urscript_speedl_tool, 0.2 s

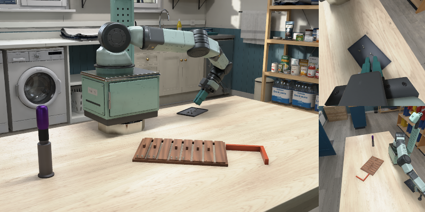R 194 435 1881, -57 77 -29, -42 3 91, 10. Camera 1243, 0 24 97, 100 -1 0

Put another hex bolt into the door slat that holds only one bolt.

speedl(in_tool([0.009, 0.044, 0.017, 0.06, 0.00, -0.27]), a=5)
rq_move(228)
